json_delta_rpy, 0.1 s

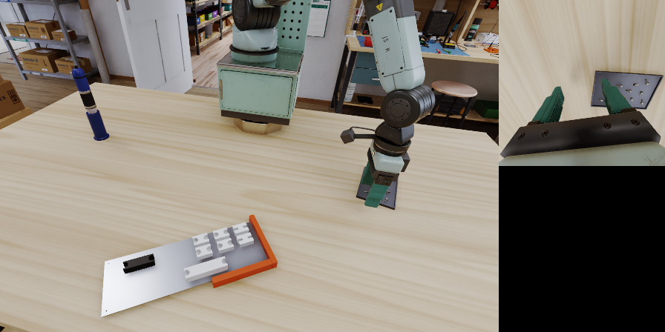R 371 352 818, 0 0 -100, -100 -1 0, 70. Camera 897 161 1247, -77 -16 -61, -23 97 3

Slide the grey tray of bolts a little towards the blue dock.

{"arm": {"position": {"x": -12.4, "y": 20.2, "z": -1.3}, "rotation": {"roll": 0.2, "pitch": 0.0, "yaw": -2.2}, "grip": 0.75}}
